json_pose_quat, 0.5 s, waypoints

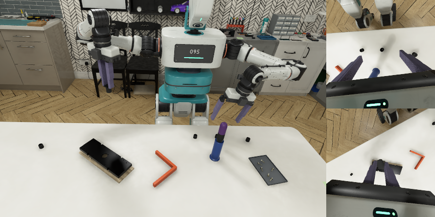R 359 -399 315, 0 -1 -100, 58 81 0, 25. L 361 154 133, -9 -20 -98, -9 98 -19, 128. Base. Camera 1098 -203 718, -81 5 -58, 3 100 4
{"right": {"position": [0.359, -0.399, 0.315], "rotation": [0.003, 0.305, 0.952, -0.003], "gripper": 0.025}, "left": {"position": [0.361, 0.154, 0.133], "rotation": [0.051, 0.040, -0.993, 0.098], "gripper": 0.128}, "base": [0.000, 0.000, 0.000]}

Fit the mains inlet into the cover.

{"right": {"rotation": [0.002, 0.305, 0.952, -0.002], "gripper": 0.000}, "left": {"position": [0.358, 0.134, 0.120], "rotation": [0.009, -0.021, -0.999, 0.022]}}
